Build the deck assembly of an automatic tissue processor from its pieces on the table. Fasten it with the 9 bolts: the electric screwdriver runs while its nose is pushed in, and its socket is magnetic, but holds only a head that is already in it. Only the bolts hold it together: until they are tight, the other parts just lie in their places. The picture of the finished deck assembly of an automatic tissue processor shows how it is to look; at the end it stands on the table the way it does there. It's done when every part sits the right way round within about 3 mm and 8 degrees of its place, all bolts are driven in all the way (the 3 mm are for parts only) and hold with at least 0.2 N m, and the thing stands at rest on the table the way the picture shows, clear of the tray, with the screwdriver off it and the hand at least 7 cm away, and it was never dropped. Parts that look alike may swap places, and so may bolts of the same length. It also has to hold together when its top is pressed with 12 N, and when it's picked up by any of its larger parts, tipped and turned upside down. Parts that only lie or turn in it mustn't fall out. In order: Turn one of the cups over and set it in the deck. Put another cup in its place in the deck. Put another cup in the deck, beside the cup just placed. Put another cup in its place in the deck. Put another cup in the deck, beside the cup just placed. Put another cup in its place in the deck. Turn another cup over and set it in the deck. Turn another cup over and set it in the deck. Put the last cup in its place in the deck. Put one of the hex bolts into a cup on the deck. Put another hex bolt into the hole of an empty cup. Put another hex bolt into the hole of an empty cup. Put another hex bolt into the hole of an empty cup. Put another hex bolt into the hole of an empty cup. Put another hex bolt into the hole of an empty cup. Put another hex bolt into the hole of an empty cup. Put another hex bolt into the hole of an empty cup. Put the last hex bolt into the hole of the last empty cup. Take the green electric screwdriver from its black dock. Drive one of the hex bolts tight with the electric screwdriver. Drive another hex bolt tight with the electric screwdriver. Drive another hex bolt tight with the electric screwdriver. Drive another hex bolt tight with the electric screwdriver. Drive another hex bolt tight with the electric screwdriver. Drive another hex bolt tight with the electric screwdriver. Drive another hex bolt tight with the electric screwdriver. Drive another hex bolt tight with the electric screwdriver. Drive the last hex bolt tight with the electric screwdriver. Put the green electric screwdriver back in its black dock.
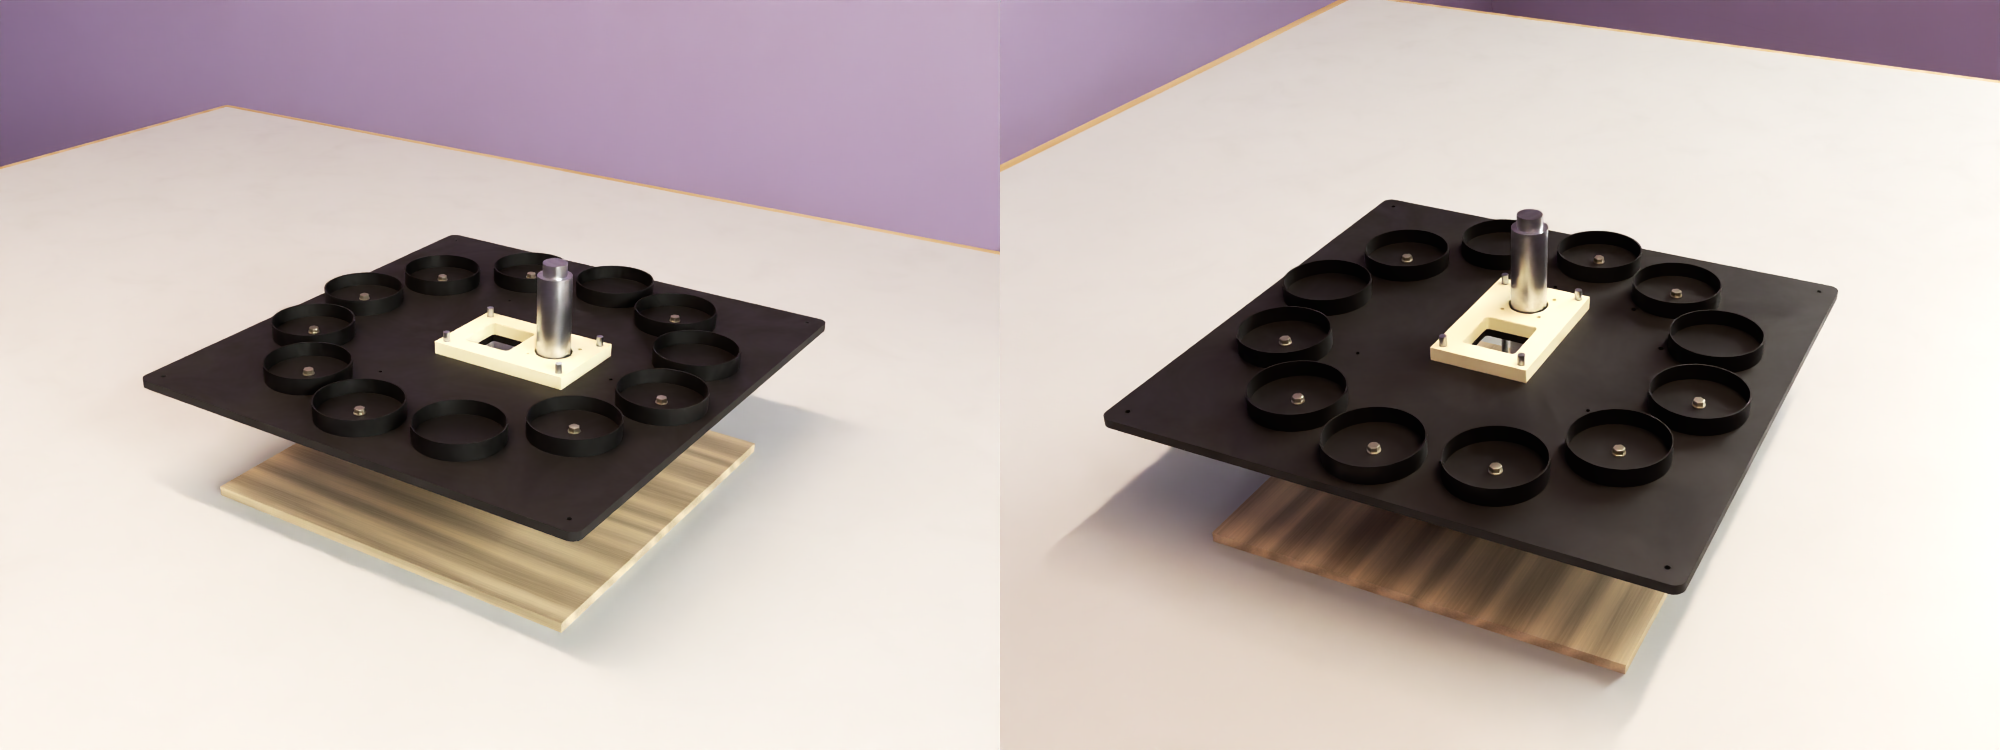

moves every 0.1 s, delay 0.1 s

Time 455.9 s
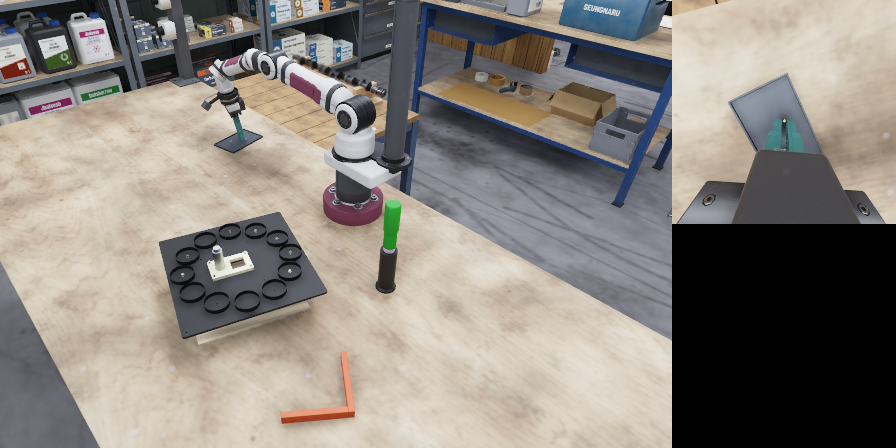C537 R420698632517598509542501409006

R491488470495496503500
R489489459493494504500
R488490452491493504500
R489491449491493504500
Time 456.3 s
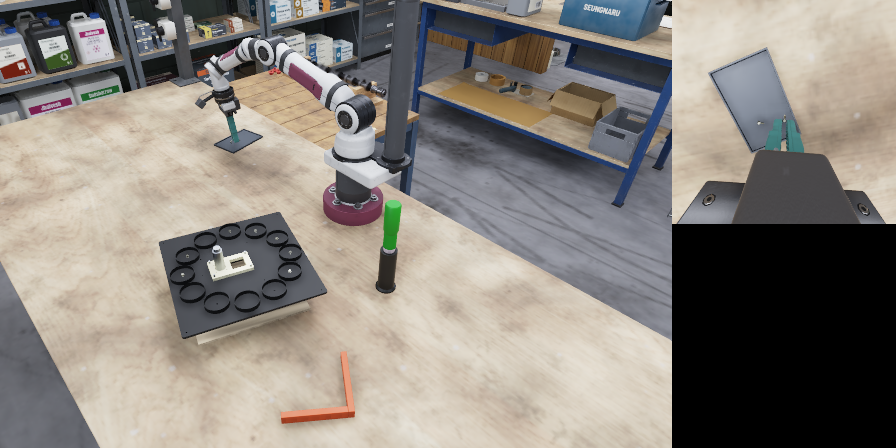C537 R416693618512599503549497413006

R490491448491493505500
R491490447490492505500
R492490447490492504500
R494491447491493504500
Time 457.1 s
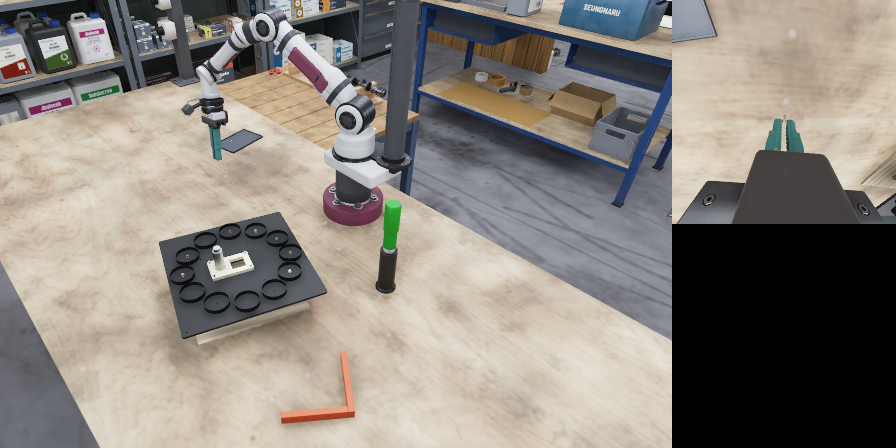C537 R411685572500598480567485428006

R503491446491493504500
R504490447491492504500
R505489447491492504500
R507489447490493505500
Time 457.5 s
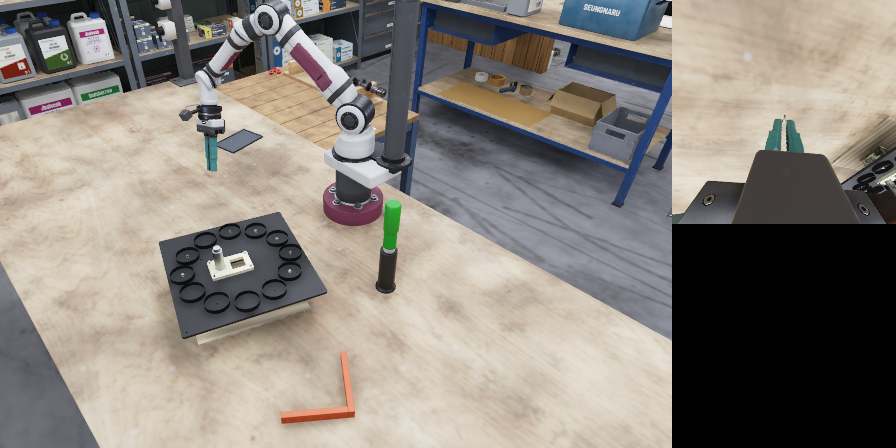C537 R412682552497595470575482436006

R509489448490493505500
R509490448491492504500
R509491448491492504500
R511492448490493504500
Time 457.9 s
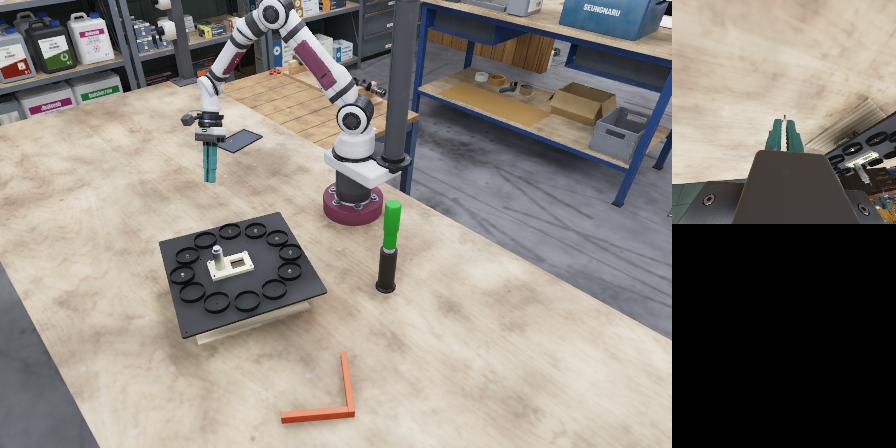C537 R416677526494590457583480448006

R512493448490493504500
R515492449491493505500
R517491449491492505500
R518490450491492505500
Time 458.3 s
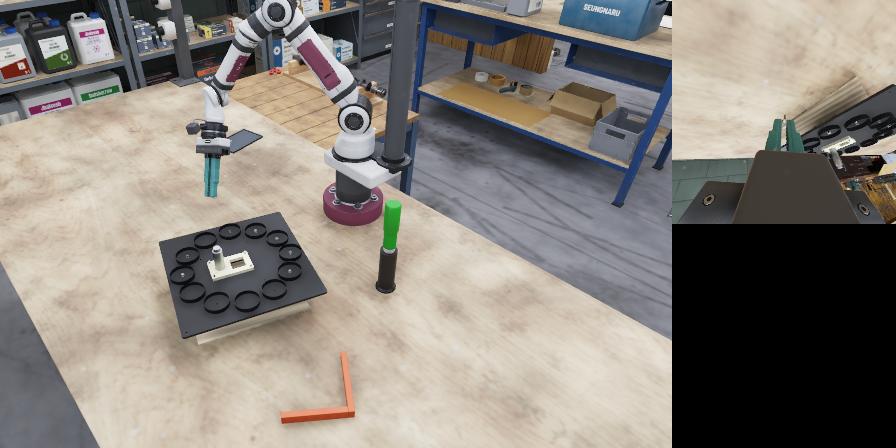C537 R422674504493584446589481459006

R519489451491492504500
R520490452490492504500
R522491452490492505500
R524491451490492505500
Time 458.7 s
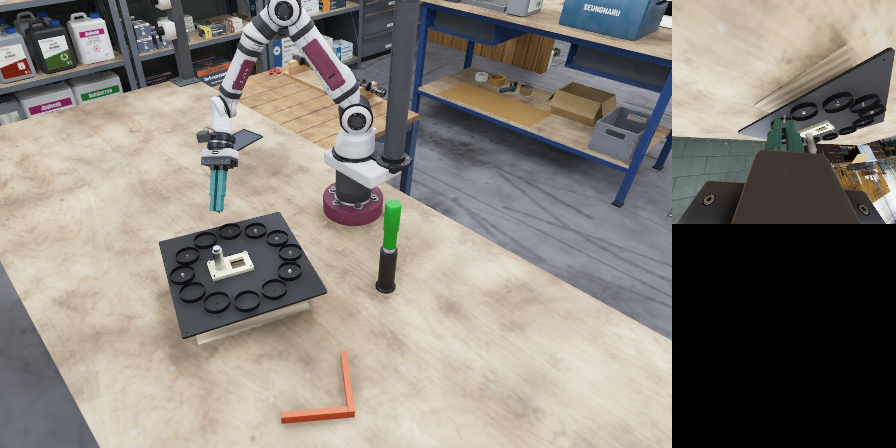C537 R431670483495576435595483472006

R525492452490492505500
R526493453490492505500
R527493454490492505500
R529494454490492505500
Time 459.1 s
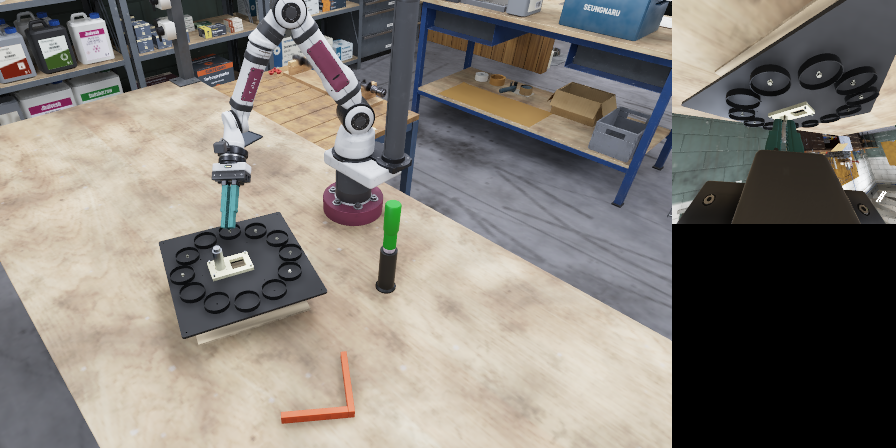C537 R442667463497567426598488485006

R531496454490492505500
R533500455490491505500
R533503457490491505500
R533505460490492505500
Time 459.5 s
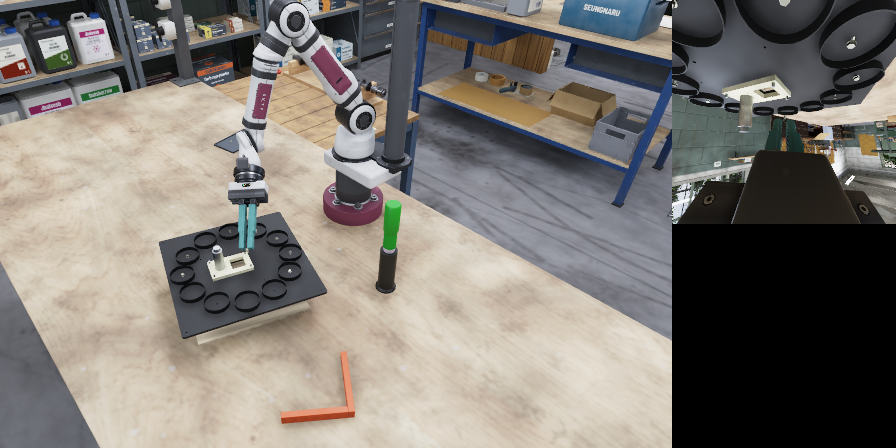C537 R454666446501558418600493497006

R532508462490492505500
R526513470492493504500
R518516479494495503500
R510513489
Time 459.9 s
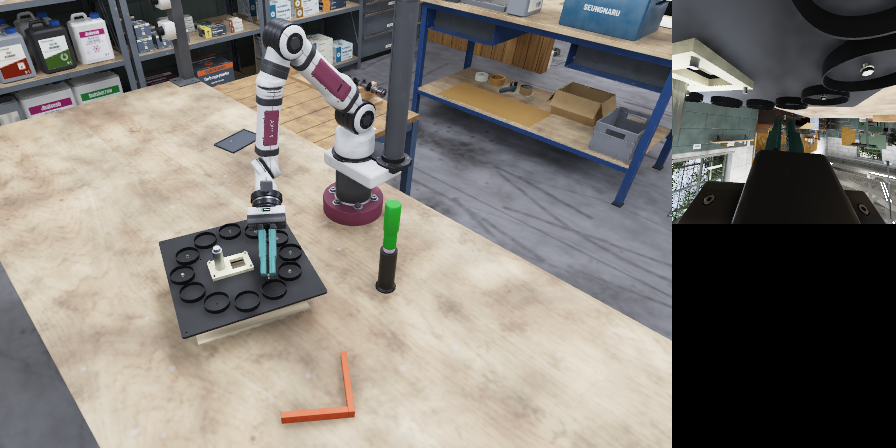C537 R468671429507547412600501509006

R504509496
hold
R500501499500499500500
hold
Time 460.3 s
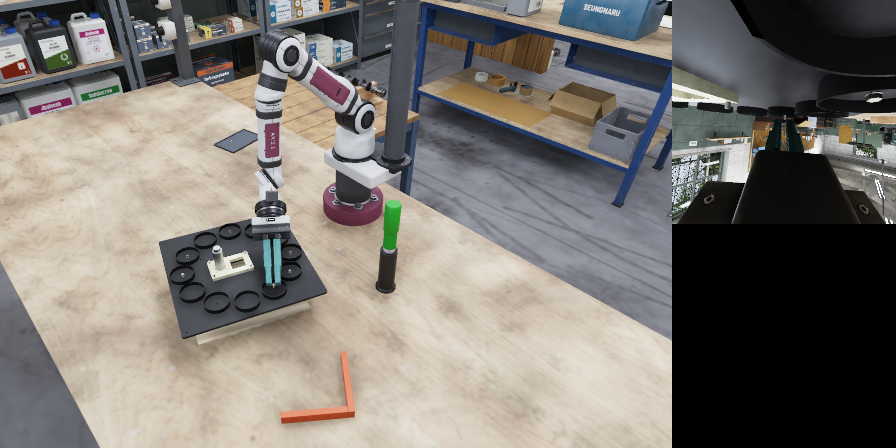C537 R470674427508545411599502510006

hold
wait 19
R500501500500500501500
R501502500501500503500
R501502500
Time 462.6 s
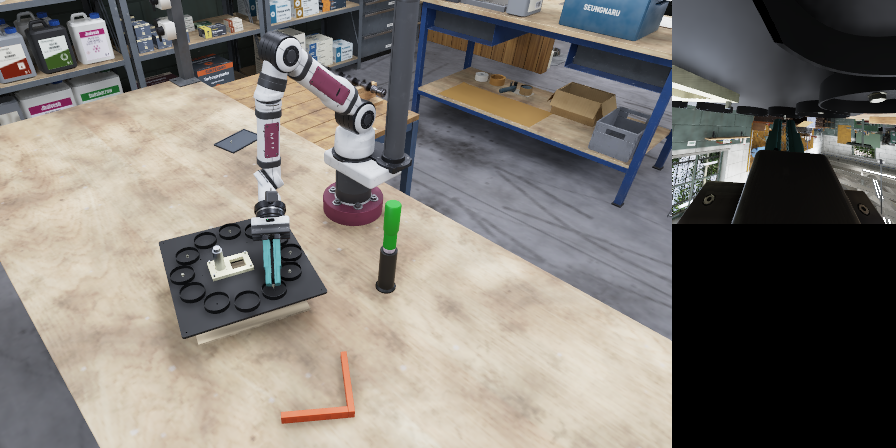C537 R470674427508545411599503511006

R501502500
R500503500
R500503500
hold
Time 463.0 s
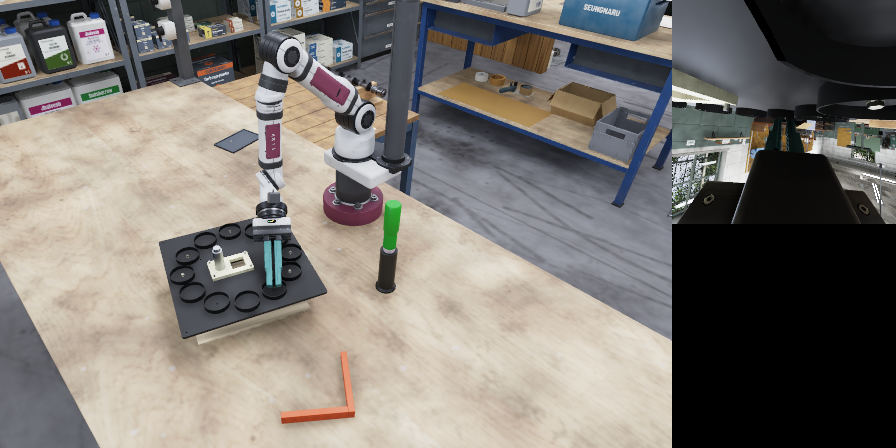C537 R470675427507546412599505511006

hold
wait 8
R500500500502500500500
R500500500503500499500
hold
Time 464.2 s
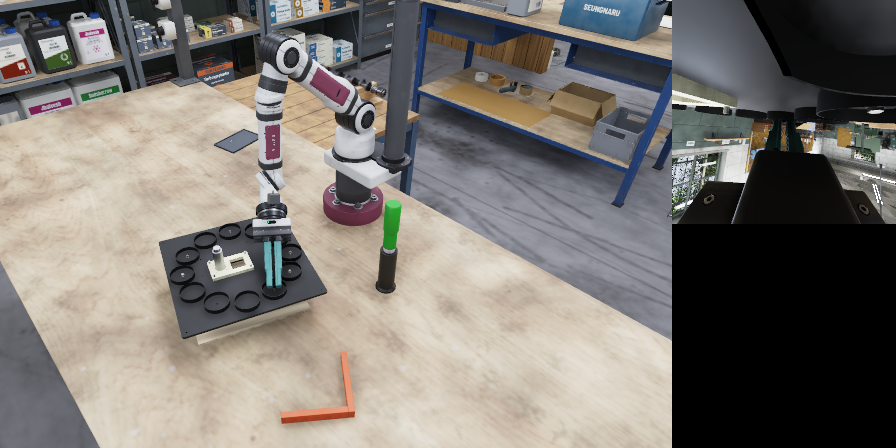C537 R470675427507547412599504511006

hold
R500501500
hold
R500501500
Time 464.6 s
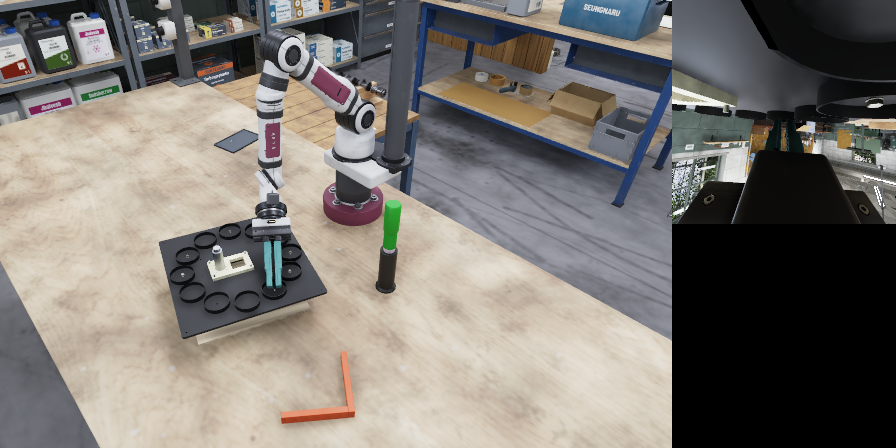C537 R470676427508548413599503511006

R500501500
R500501500
hold
R500501500
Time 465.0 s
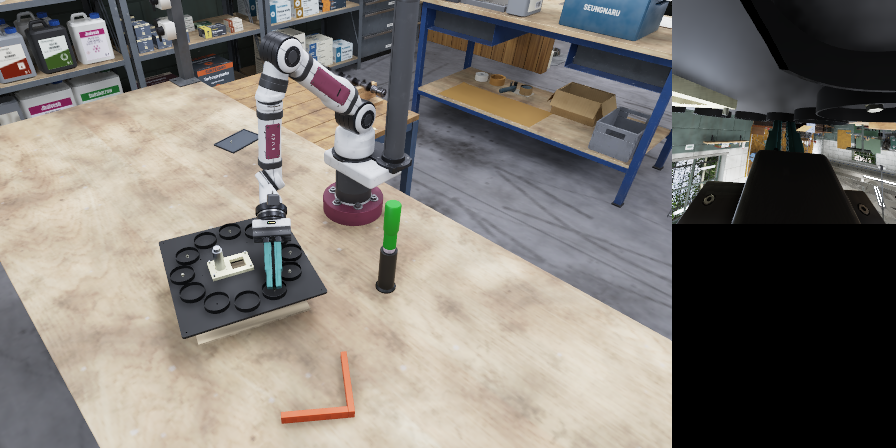C537 R470676427508548413599503511006

R500502500
R500503500
hold
R500502500
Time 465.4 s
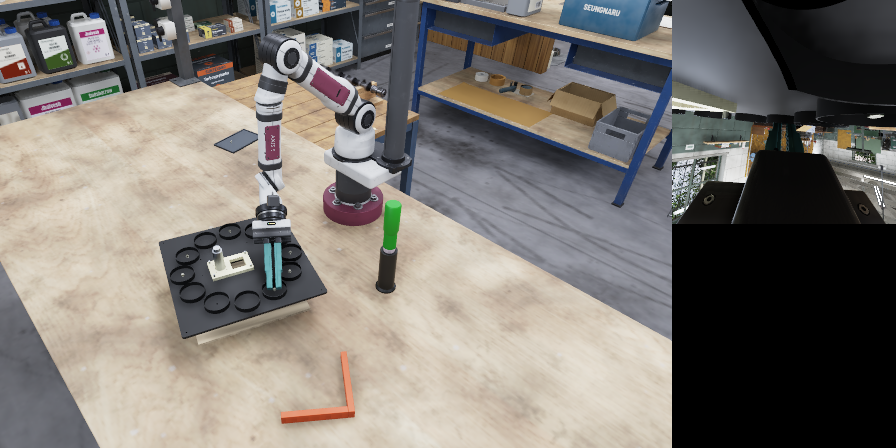C537 R470677427508548413599503511006

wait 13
R500502500501500500514
R500501500501500500506
hold
hold
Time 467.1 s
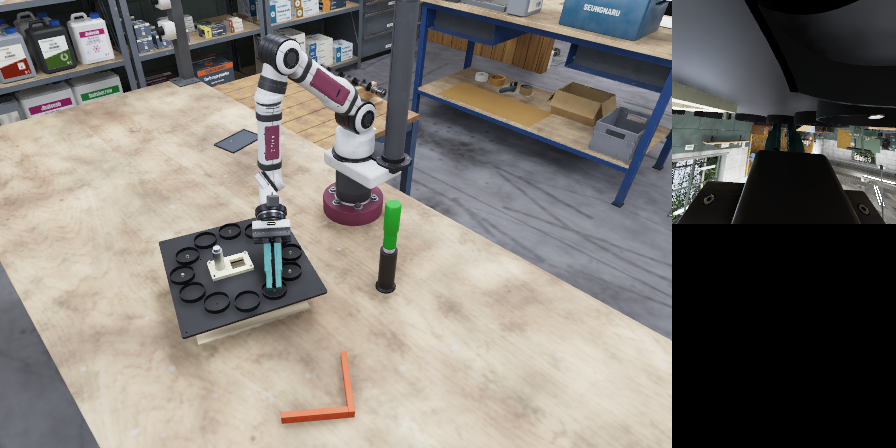C537 R470677427508548413599503511007

hold
hold
hold
hold
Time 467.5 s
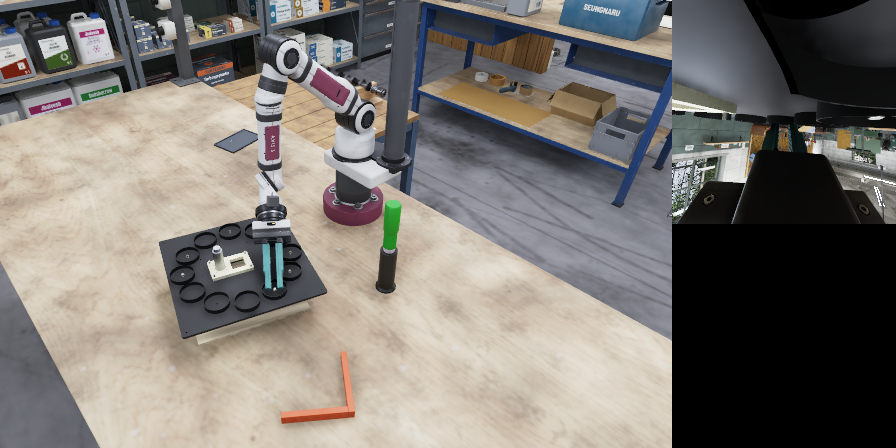C537 R470677427508549413599503511012

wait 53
R500499500
hold
R500497501
R500492502499500501500
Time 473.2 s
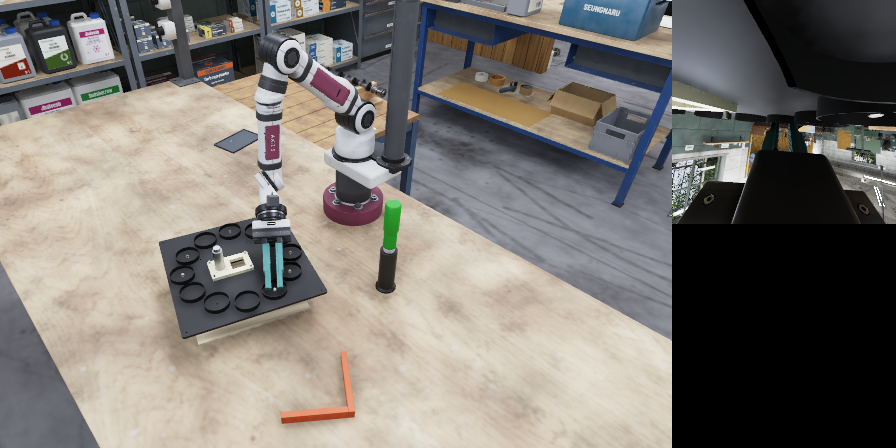C537 R470677427508549413599503511012

R497487504499499503508
R491484508498497506500
R486484514497494510500
R482486519496492513500
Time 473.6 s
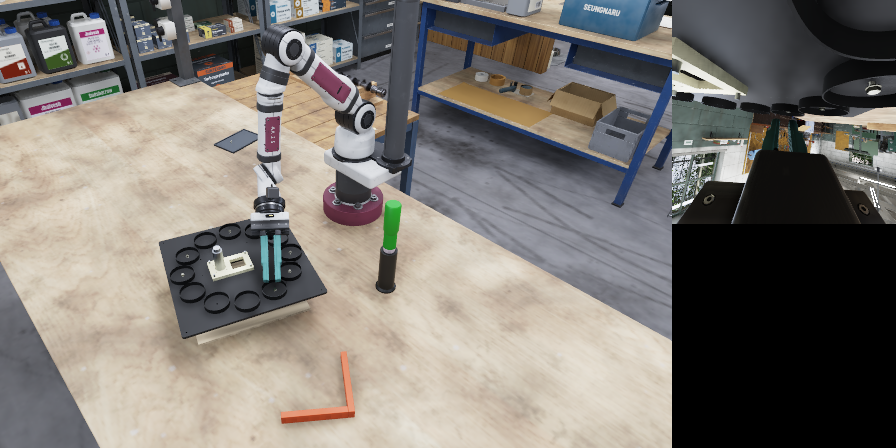C537 R468672429507548412599508513013

R480489521496492515500
R478492523496492516500
R477494524496491517500
R477495524497491517500
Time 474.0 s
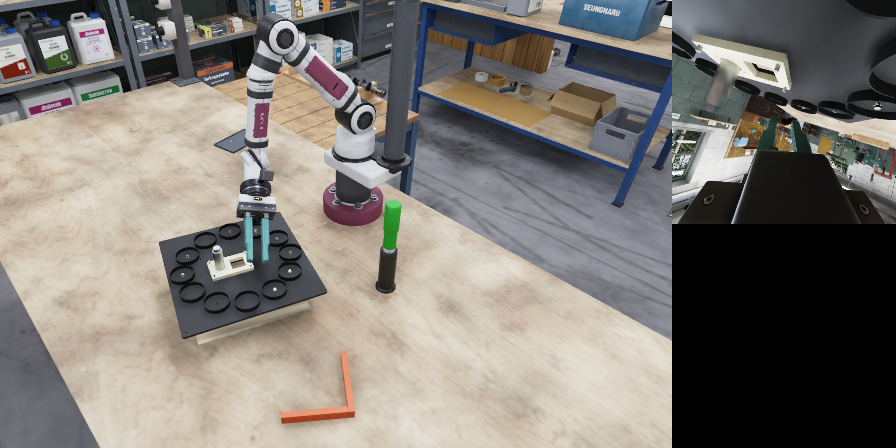C537 R461667437508544411594527522020

R478495525497492517500
R479496526497492517500
R479499527498492517500
R479502528498492517500
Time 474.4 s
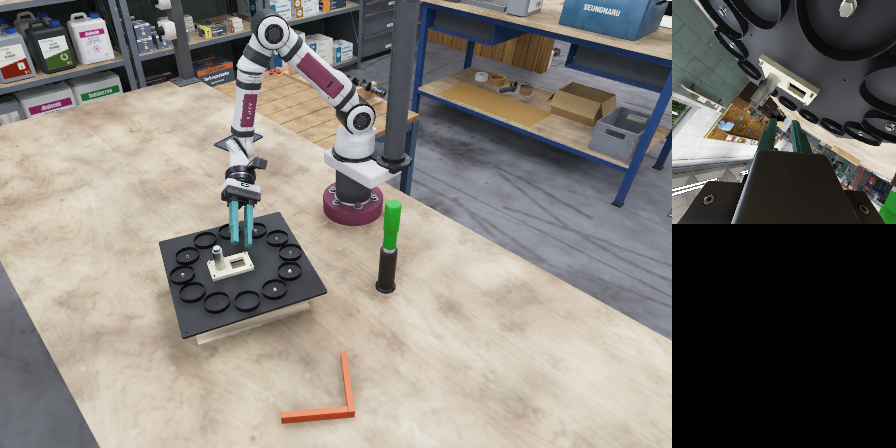C537 R450664449509541409578554532020

R479503527498492517500
R480504527499493518500
R481505527500493518500
R482505527500492517500
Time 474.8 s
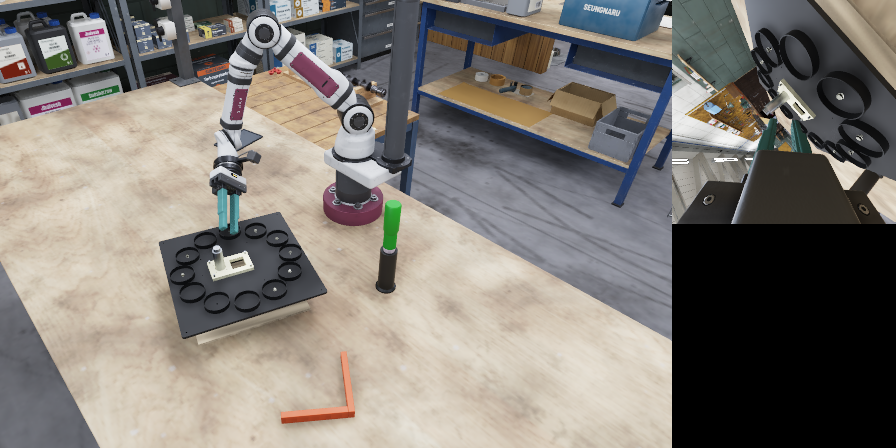C537 R441665461509541409557573538020

R482505528500492517500
R482506530500492517500
R482506531501492517500
R481506533502492518500
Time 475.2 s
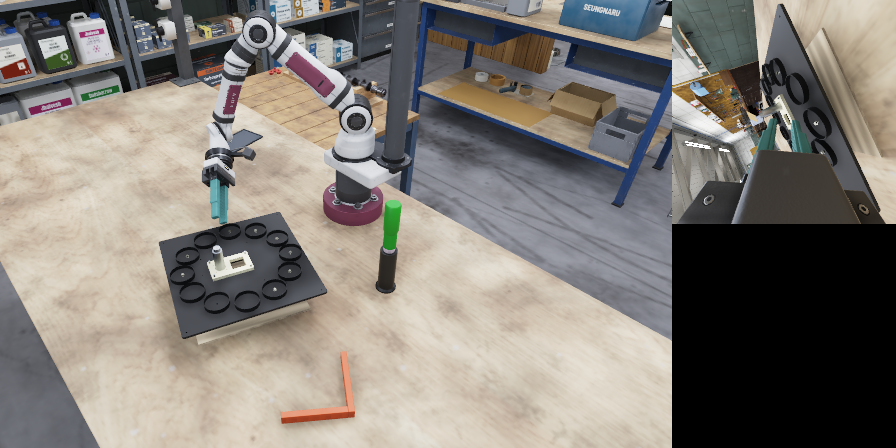C537 R434667474509542410532585542020

R482506533502492518500
R483506533502492517500
R483507534502492517500
R484507534503492517500
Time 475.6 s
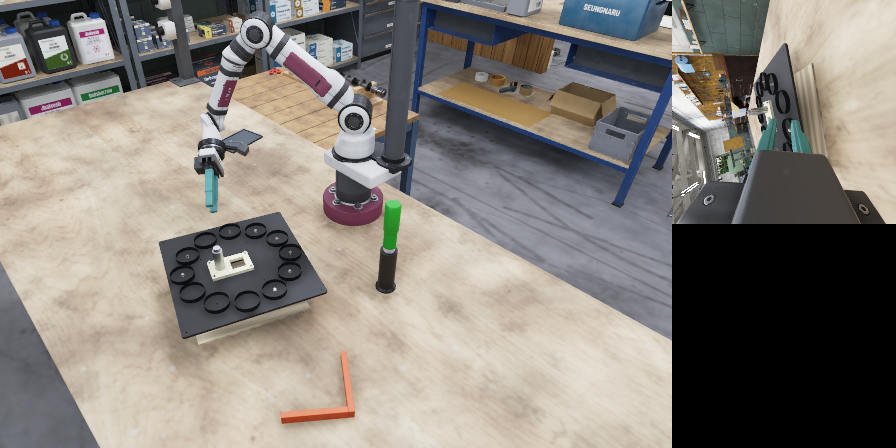C537 R426669488508546412504589546020

R485506534504492517500
R485507534504492516500
R486507535504491516500
R486507536505491517500
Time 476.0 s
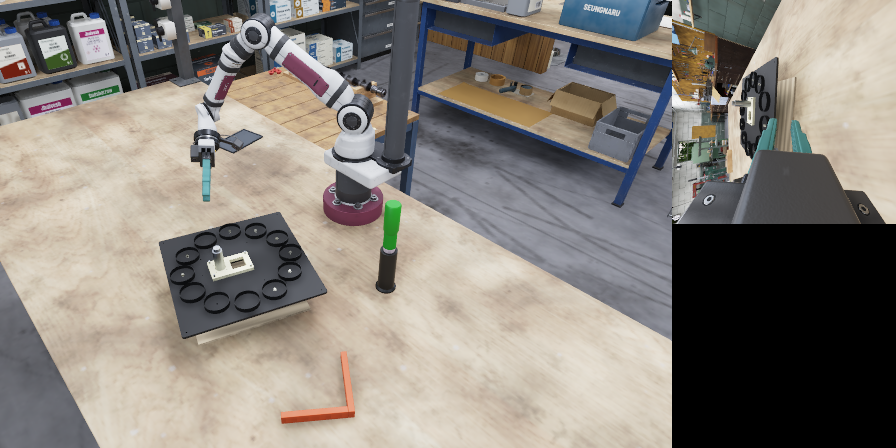C537 R419672503507551414476584549020

R487507537506491516500
R488507538506491516500
R488507540506491516500
R488507540507490515500
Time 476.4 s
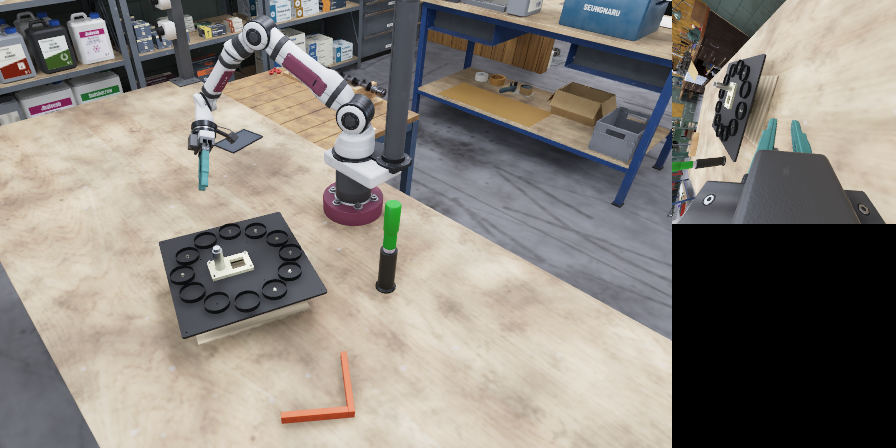C537 R415674517505558419453574549020

R488506539508490515500
R490507540508490514500
R492507541509490514500
R493507542509490514500
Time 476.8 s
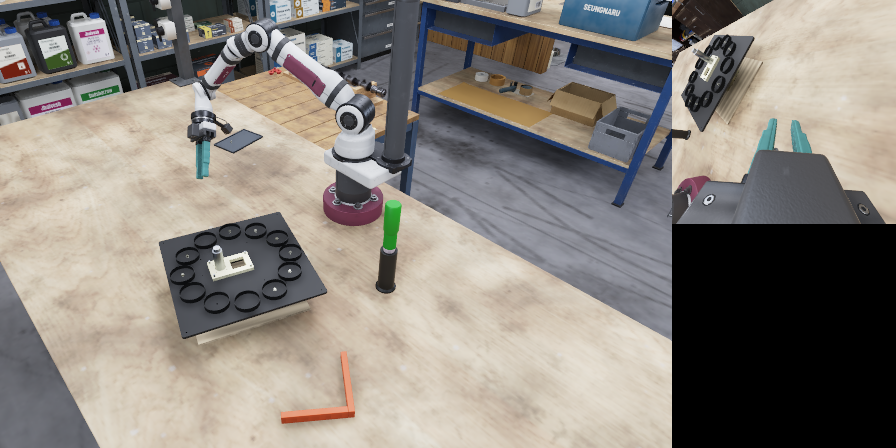C537 R409677536503567426429554546020

R494507543510489513500
R494507544511489512500
R495507544511489512500
R495508545511488511500
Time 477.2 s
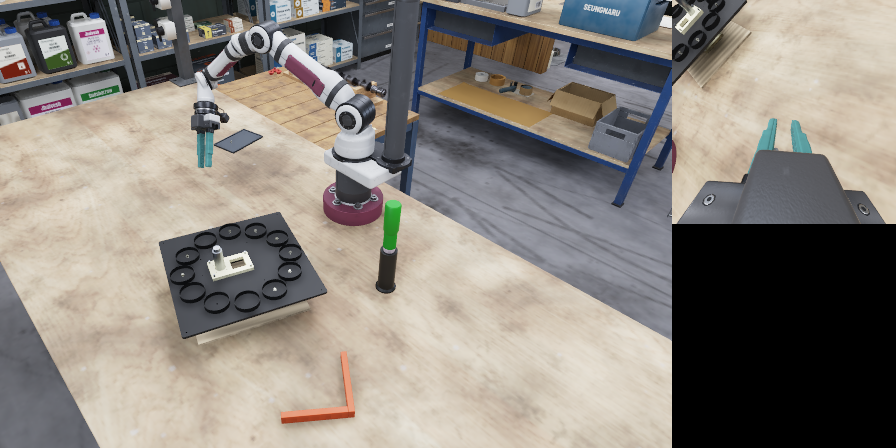C537 R407680555500577436414532539020

R496508546512488510500
R497509547513489509500
R497508548513488508500
R499507548513488507500
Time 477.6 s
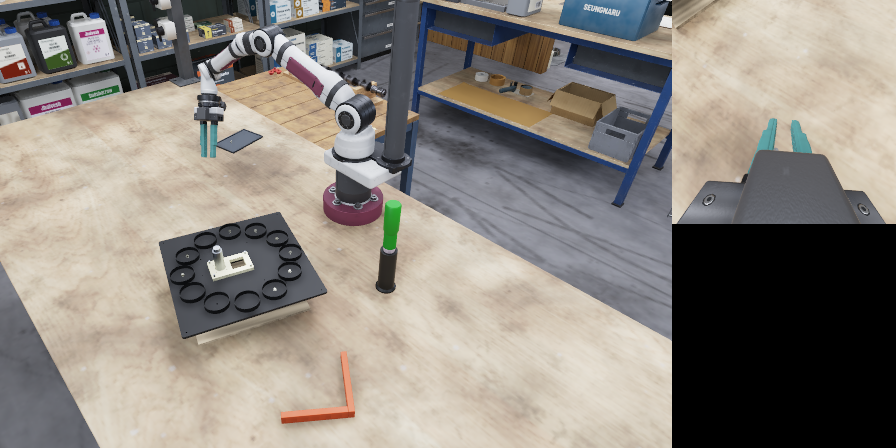C537 R405683575497586449405513527020

R501506548514488507500
R503507549514487505500
R504508550515487504500
R504509549515488503500
